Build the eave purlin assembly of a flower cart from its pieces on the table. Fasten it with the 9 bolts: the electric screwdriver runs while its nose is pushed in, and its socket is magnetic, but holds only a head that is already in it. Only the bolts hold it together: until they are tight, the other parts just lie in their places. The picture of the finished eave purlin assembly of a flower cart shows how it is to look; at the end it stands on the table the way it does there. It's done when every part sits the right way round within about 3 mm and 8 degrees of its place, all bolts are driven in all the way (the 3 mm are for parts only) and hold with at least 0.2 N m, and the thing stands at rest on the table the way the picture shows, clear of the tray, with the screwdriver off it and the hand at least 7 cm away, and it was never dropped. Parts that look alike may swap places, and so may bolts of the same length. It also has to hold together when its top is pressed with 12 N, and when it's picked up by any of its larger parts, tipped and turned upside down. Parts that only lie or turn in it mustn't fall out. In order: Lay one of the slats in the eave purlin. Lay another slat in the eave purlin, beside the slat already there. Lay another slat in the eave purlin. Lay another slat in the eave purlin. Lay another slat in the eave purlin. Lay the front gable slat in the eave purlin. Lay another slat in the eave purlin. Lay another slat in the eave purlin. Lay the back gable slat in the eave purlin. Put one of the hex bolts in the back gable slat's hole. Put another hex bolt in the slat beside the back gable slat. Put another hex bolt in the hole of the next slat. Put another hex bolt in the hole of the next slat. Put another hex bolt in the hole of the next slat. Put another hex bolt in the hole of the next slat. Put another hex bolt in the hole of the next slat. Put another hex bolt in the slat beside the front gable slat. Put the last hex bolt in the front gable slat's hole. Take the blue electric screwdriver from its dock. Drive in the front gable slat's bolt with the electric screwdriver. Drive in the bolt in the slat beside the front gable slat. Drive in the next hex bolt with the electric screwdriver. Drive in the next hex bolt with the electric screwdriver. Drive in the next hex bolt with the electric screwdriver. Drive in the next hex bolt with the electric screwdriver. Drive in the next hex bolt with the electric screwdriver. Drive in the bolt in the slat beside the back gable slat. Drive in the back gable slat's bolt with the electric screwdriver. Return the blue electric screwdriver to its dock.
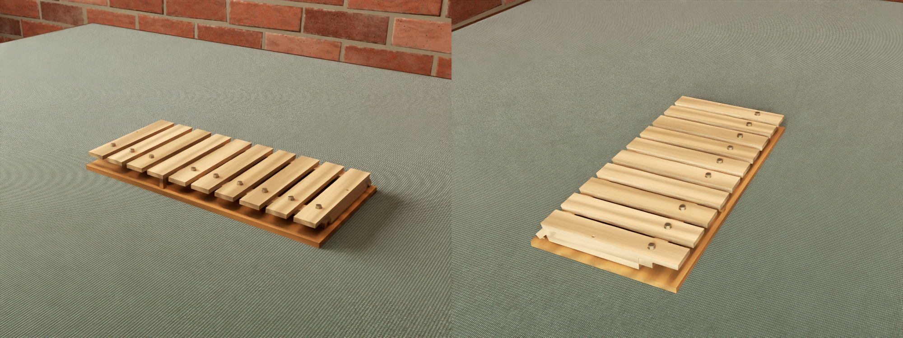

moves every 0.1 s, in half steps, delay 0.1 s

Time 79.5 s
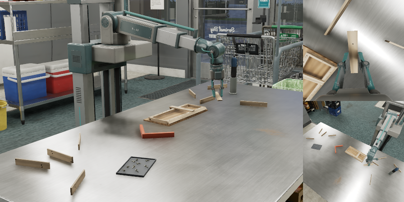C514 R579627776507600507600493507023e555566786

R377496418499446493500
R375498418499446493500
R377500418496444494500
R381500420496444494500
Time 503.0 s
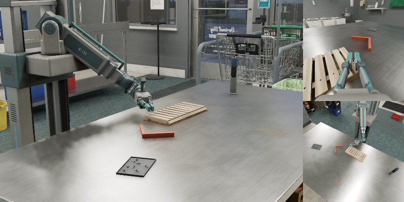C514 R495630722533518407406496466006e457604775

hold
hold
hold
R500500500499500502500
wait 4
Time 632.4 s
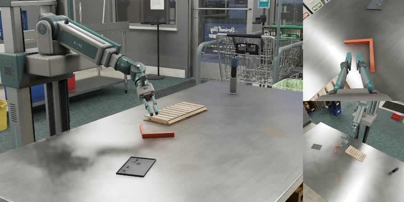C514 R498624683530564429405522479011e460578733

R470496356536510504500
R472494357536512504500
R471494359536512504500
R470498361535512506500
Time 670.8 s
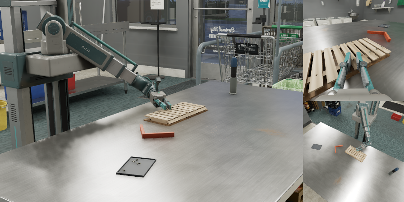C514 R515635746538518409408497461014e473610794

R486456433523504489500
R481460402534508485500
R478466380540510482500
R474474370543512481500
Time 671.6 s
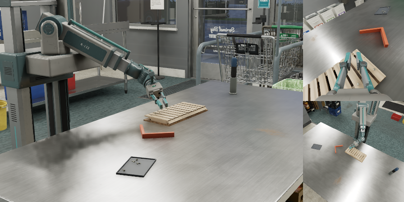C514 R509625716534543416406522473014e468588766

R477496364544520483500
R476494362544522483507
R477492360543524485500
R475490359542526487500
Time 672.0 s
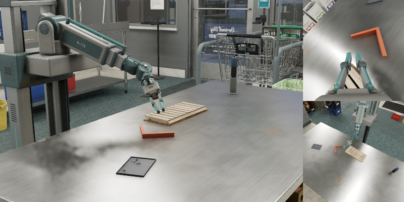C514 R505624694531560426407536490011e466580744

R473490358542526487500
R472492357541528489500
R472496360541528489500
R474500361541530493500
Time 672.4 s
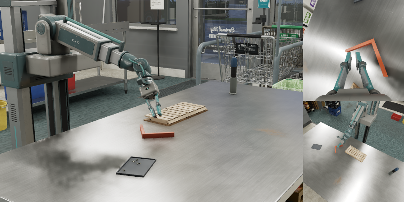C514 R501622671526574438410542513011e466573720

R473502364541530493500
R473502364540532495500
R473500364539534497500
R474502365538534499500
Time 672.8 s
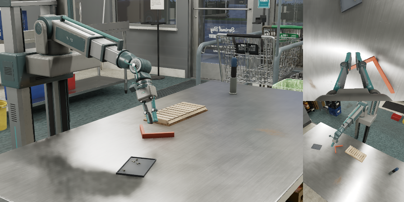C514 R496623649520586453416540537011e467568693

R474504365538534500500
R472508366538536500500
R472510366537536502500
R472510366536536504500
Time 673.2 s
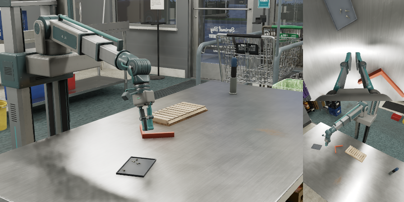C514 R492623628513594469426530560011e469565664

R473512369535536506500
R474514376531534509500
R474516385529532510500
R479518401525528508500
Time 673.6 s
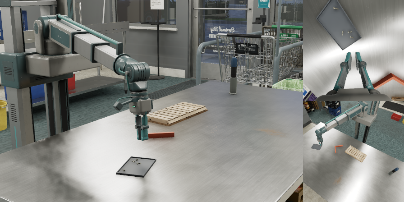C514 R488625606506599486439514578011e471565635

R484518419519522507500
R491518445513516504500
R494516466
hold
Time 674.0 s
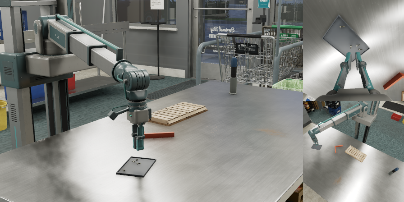C514 R485628592501600498450502587011e472567614

hold
R501502498
hold
hold
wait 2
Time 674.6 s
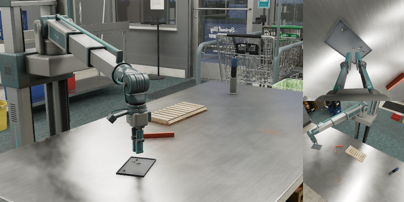C514 R485629590500600500452501587011e472569612

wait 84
R502508501500508500500
R506518501500518500500
R511532501502528501500
R512544499501534503500
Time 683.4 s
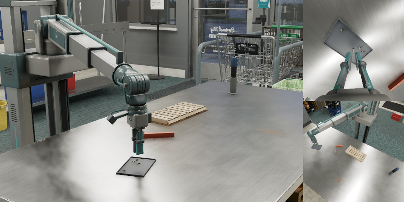C514 R485631590500600499456501590011e472569612

R510548498501530503500
R505544498500522500500
R503534499
R500524500
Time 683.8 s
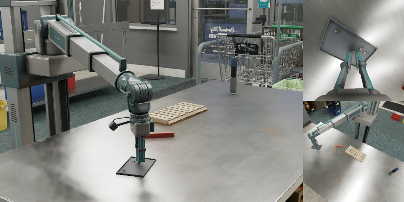C514 R487638590499600500471500596011e475576611

R499516502
hold
hold
R500502500500500500496
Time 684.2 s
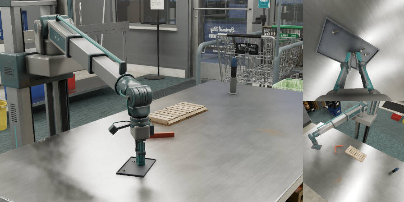C514 R487640590500600500472500596011e474579611

hold
R500502500500500500496
hold
R500496500
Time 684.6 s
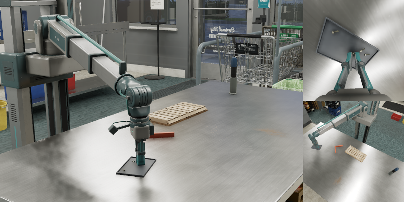C514 R487640590500600500472500596006e474579611

R501494498
R499494497
R500500496
R500502496
R500504496
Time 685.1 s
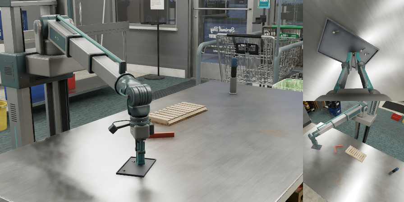C514 R486640590500600500472500596006e474578611

R502502496
R501502498
R501502498500500500504
hold
